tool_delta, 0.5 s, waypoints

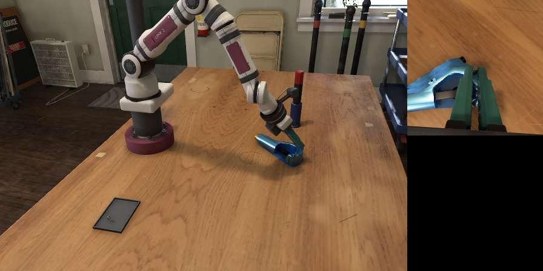R 266 523 850, 58 80 19, 38 -5 -92, 6. Camera 581, -2 49 87, 100 5 0

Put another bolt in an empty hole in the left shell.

R499500501500500500494
